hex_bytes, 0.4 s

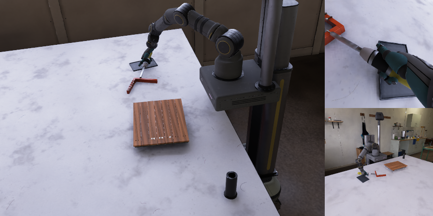R -134 1033 1803, 30 88 -37, -90 39 20, 0, tips 57 80 65, 18 26 65, 4 23 52. Base. Camera 1802, -4 59 80, 100 6 0

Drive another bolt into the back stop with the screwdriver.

80E7E48008A580C84DFFF800800800800800800800800800800800800
